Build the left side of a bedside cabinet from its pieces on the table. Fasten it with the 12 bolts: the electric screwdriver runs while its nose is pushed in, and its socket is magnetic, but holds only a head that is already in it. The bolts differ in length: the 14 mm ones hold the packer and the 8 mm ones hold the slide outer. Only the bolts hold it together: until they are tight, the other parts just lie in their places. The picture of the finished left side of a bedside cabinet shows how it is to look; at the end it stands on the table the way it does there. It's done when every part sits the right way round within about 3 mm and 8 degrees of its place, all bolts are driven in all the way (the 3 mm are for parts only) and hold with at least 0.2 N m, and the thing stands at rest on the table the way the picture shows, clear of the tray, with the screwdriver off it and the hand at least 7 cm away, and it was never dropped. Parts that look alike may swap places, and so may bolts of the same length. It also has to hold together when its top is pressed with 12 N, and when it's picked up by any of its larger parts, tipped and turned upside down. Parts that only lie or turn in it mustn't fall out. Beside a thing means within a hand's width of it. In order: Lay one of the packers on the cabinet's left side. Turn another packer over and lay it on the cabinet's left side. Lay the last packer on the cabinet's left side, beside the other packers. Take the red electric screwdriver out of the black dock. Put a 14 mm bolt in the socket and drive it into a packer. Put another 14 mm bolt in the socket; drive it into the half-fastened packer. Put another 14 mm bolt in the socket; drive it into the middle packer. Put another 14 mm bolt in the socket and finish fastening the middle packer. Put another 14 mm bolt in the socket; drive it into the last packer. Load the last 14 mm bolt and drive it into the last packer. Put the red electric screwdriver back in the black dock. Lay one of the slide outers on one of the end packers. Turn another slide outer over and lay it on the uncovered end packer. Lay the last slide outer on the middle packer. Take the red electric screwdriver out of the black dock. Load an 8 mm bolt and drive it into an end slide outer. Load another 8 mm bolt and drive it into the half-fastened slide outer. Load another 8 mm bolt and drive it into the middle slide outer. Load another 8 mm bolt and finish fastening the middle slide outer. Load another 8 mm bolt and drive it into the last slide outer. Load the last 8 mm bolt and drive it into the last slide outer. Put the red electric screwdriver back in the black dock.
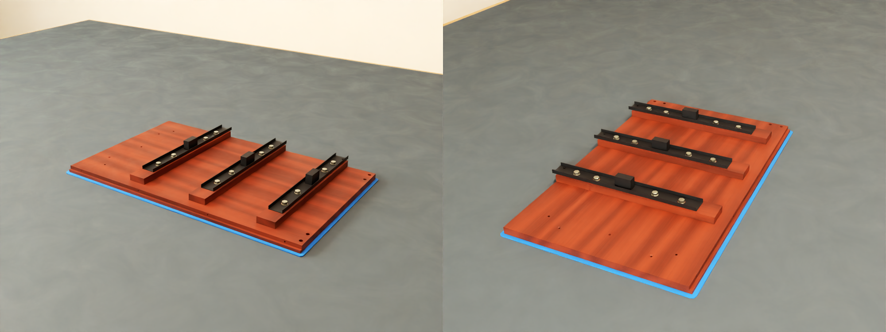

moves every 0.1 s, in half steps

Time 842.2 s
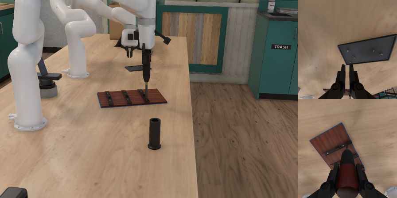C522 R499598611501600500478500402034e410515555 L471631758501594466599504515008e367548768

R498436498
R502458502
hold
hold
hold
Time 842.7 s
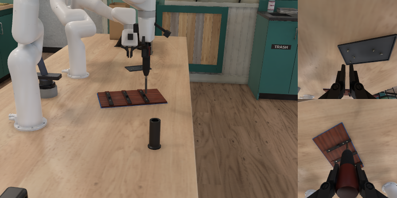C522 R499591611501600500478500402034e408514555 L471631758501594466599504515008e367548768

R502494500
hold
hold
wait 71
L500504498
L499510496
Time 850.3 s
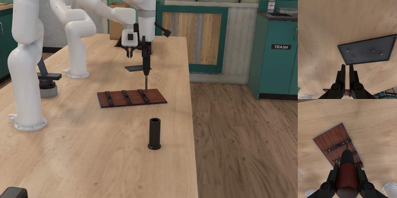C522 R499591611501600500478500402034e408514555 L471632758501594466599504515008e367548768

L500522490
L502532488
L502540482498500500500
L501544484
L499542484
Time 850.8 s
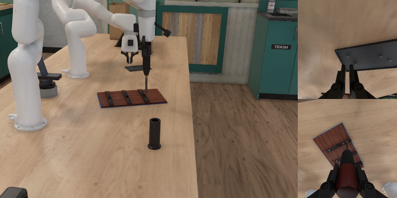C522 R499591611501600500478500402034e408514555 L471641754501594465599504515008e370549770

L500536490500500498500
L499526496
L501518496
L500510498
L500508500
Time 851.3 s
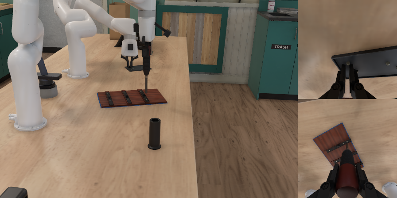C522 R499591611501600500478500402034e408514555 L472646753502594465599503515007e371551772

L500504502
hold
hold
hold
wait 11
L498502502500500500503
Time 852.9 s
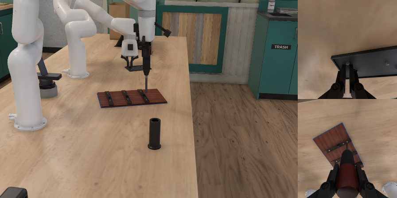C522 R499591611501600500478500402034e408514555 L472647753502594465599503515007e371551772

L498500502500500500503
L500500502500500500503
L500502502500500500503
L500502500500500500496
hold
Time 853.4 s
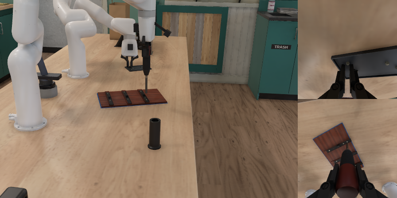C522 R499591611501600500478500402034e408514555 L472646753503594465599503515004e371551772

hold
hold
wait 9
L500500502
L499500504
L501500506
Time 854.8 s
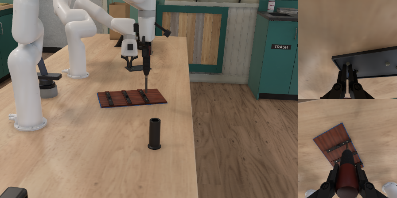C522 R499591611501600500478500402034e408514555 L471646753502594465599503515004e371551772

L501500506
L501502506
hold
L499502504
L499504504
hold
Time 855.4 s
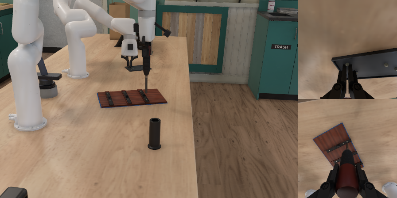C522 R499591611501600500478500402034e408514555 L471647754502594465599503515003e371551772

L500504502502500500495
hold
hold
hold
hold
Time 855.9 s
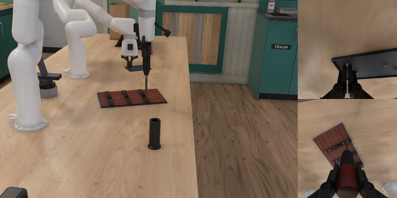C522 R499591611501600500478500402034e408514555 L472647754502594466599503515002e371551772

hold
L498504502
hold
hold
hold
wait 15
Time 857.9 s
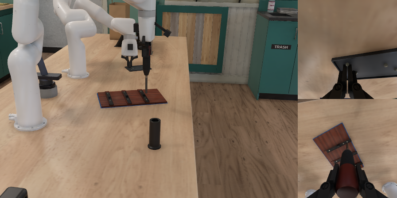C522 R499591611501600500478500402034e408514555 L471647754502594466599503515002e371551772

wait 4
L500502500
L500496500
L500486498500498502500
L502472488499492506500
L504466472496484511500
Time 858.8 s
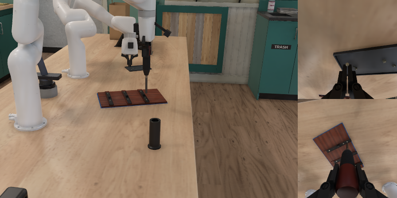C522 R499591611501600500478500402034e408514555 L472643753501594465598506519002e371549771

L510466451493472523500
R500498500 L514472429493458533500e551470502
L518474408494448542500
L519480398494440548500
L519482396498440551500
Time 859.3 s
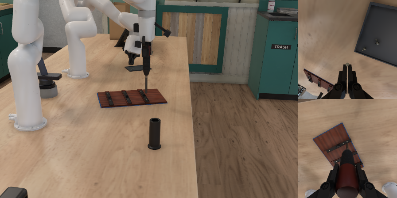C522 R499591611501600500478500402034e408514555 L476636732486590458574538556002e384541770

R498496502 L519482394500440553500
R492490511500504500500 L519480394502440553500
R481482523500510500500 L517480393505442554500
R467470540500518498500 L519480396509444555500
R454460554500526500500 L520478392511444557500e588484467
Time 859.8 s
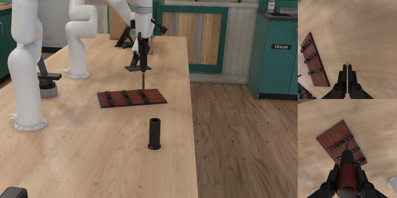C522 R494587616501600500468500405034e407514556 L480631704467580450512556582002e408532763

R443452568500530500500 L522480398513446558500
R441450572498534500500 L523480396517450558500
R436446573500534500500 L524478393519452559500
R434444573500534500500 L522478392523452560500e582510459
R443448568500534500500 L519482398525456560500
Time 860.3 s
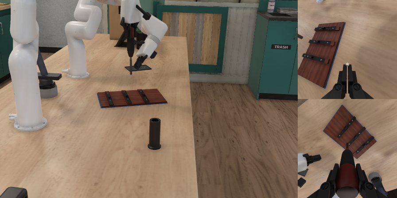C522 R478574635501600499441500419034e403513559 L486626677451567444449530581002e430531753

R452456568500530500500 L514484401523462556500
R470472559500522500500 L501486413520470545500
R490484551500516500500 L490488427514478533500
R509498538500508500500 L480494445507488516500
R518506530 L479498463503494507500
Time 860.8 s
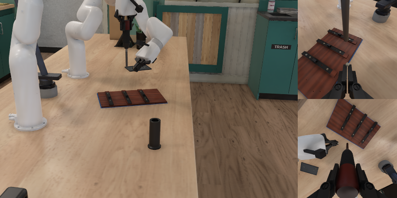C522 R474569648501600499430500429034e409516564 L485623658443558442429501571002e442533744

R518506520 L478498475e494496499
R512502513 L486500487
R505498505500500500500
L496500497
hold
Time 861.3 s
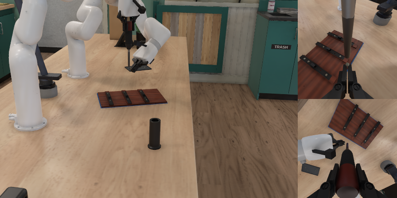C522 R476570650501600499430500429034e413518566 L482623655443557442429500570002e442533743

hold
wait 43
R500498502
R503498505
R507500507
R510502510
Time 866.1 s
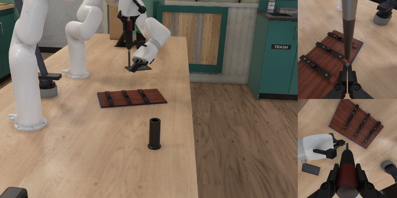C522 R477570651501600499430500429034e413519567 L482623655443558442429501570002e442533743

R510504510
R507504507
R505502505
R504502503
R502504500
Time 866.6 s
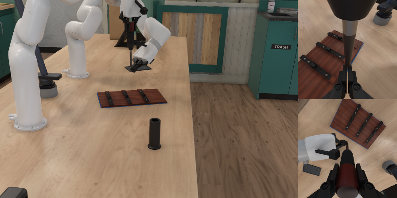C522 R479572653501600499430500429034e415520569 L482623655443558442429501570002e442533743

R500500498 L500498500
hold
L500498500
R500502500
hold
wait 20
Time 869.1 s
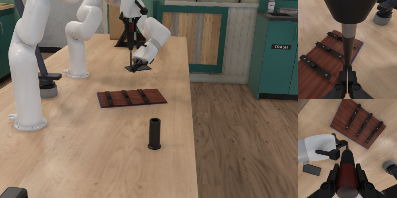C522 R479572653501600499430500429034e415520568 L482623655443558442429501570002e442533743

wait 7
R499500496
R497500493
R500502498
R503500505500500500500
R499500504
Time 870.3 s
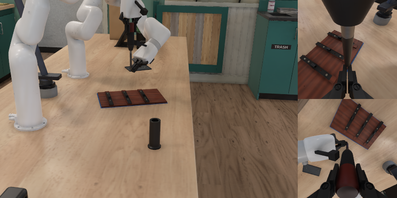C522 R479573652500600499430500429034e415520568 L482623655443558442429501570002e442533743

R494498499
R498498498
R504498499
R504498501
R500498502500498500500
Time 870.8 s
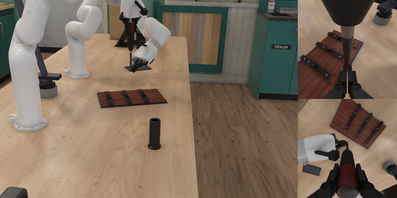C522 R479572652500600499430500429034e415520568 L482623655443558442429501570002e442533743

R498498502500472500500
R496498499500442500500
R498498498500426500500
R498498498500426500500
R500498498500450500500
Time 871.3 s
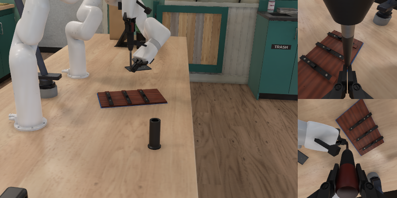C522 R478572652501600499469500405034e415520567 L482623655443558442429501570001e442533743

R500498500500480500500
hold
hold
hold
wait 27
R498496500
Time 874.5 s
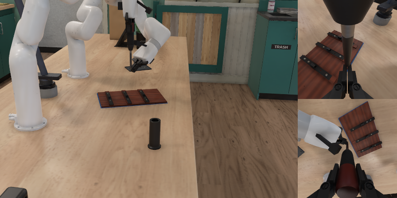C522 R478572652501600500477500403034e415520567 L482623655443558442429501570001e442533743

hold
hold
R500496500
R500496500500498502500
hold
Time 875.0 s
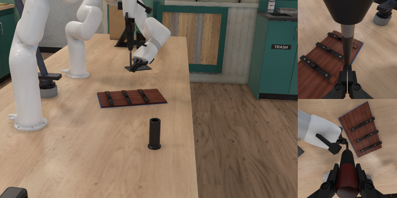C522 R478572652501600500478500402034e415519567 L482622655443557442429501570001e442533743

hold
hold
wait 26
L500502500500500498514
L500502500500500498508
hold
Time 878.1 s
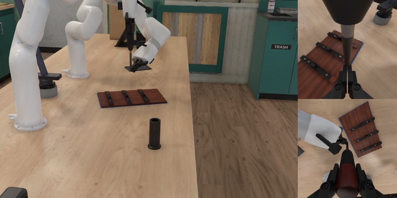C522 R478572652501600500478500402034e415519567 L482623655443558442429501571004e442532743

hold
hold
hold
hold
hold
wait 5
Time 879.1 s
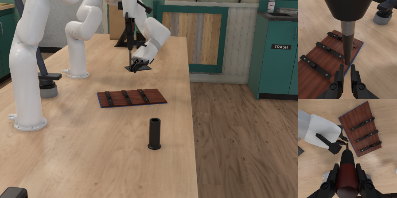C522 R478572652501600499478500402034e415520567 L482623655443558442429501571014e442532743

hold
hold
hold
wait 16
L505500505
R498496498 L512500513
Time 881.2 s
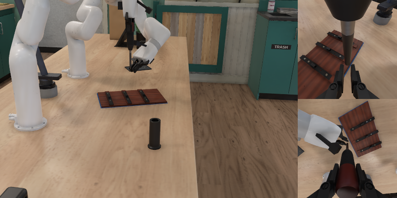C522 R478572652501600499478500402034e415520567 L482623655443558442429501571014e442532743

R496496497 L525500527502498502500
R495494495 L533500541505496503495
R495494495 L531504559517490506500
R495494493 L520504573529484510500e481480492
R502500488 L507508589544474515500
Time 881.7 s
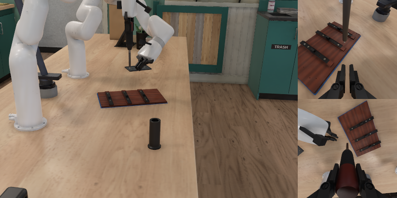C522 R477571651501600499478500402034e414519566 L489623667444562445425490565008e440531743

R510510482 L496512601558466518500
R529522465 L485508603564460517500
R544536452 L485508607564454515500e443450450
R557550440 L484508611565450511500
R557558438 L482510609564448509500
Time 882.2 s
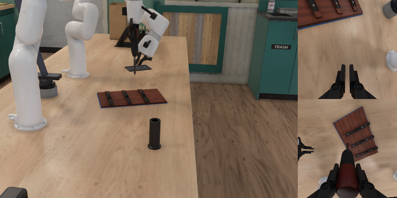C522 R486579641501600499478499402034e414518562 L486626695452580464412455517008e427519731

R547554448 L483510607562446504500
R538550461 L481512613563444502500
R522538480 L480512608558444497500
R512524492500500498500 L478512608556442493500
R502510498 L480512608555438489500
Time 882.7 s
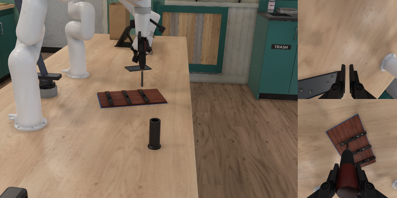C522 R494591632501600499478500402034e416518560 L481629723464592488422463450008e415512718

L484510609554438486500
L485508603548442483500
L486508589540450484500
L489506567531460486500
L491502543520474490500
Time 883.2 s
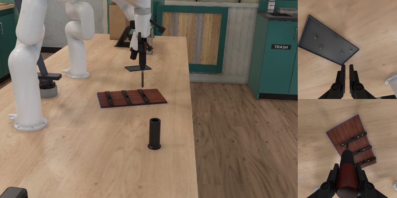C522 R494591632501600500478500402034e415518560 L477631747476597510455498411008e409511713

L496500520511488494500
L498500508
hold
hold
hold
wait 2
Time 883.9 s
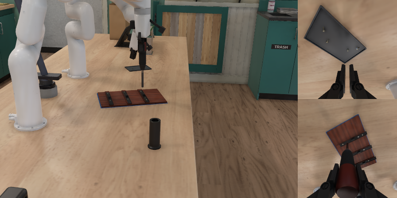C522 R494591633501600500478500402034e415518560 L477631750478597514460504408008e409511712

hold
hold
hold
hold
hold
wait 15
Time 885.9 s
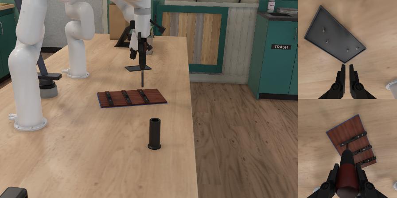C522 R494591633501600500478500402034e415518560 L477631750478597514460504408008e409511712

hold
hold
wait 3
R500502500
R500506500
R498510500
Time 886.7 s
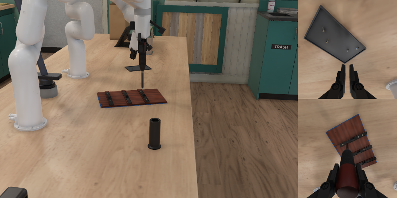C522 R494592633501600500478500402034e416518560 L477631750478597514460504408008e409511712

R498510500
R500510500
R500508500
R498510500
R498510500
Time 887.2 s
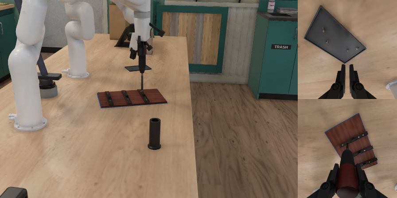C522 R493596633501600500478500402034e416518560 L477631750478597514460504408008e409511712

R502510500
R502510500
R500510500
R500506502
R500504502
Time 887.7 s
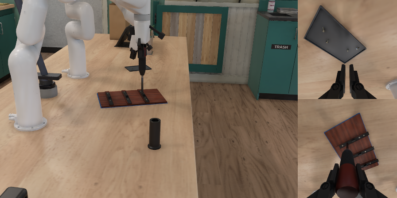C522 R494598633501600500478500402034e416518560 L477631750478597514460504408008e409511712

R500504500
R500502500
R500498500
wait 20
R498498498
R499498494
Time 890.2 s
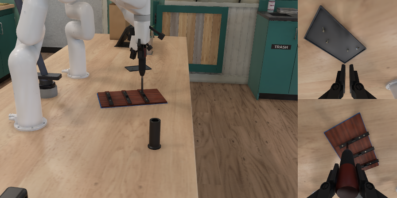C522 R493599633501600500478500402034e416518560 L477631750478597514460504408008e409511712

R499500494
hold
R500498502
R502498509
R504498509
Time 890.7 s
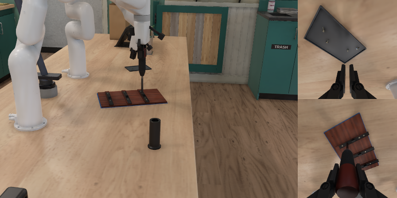C522 R494599633501600500478500402034e416519560 L477631750478597514460504408008e409511712

R503498507
R502498500
R499498494
R500498492
R501498494
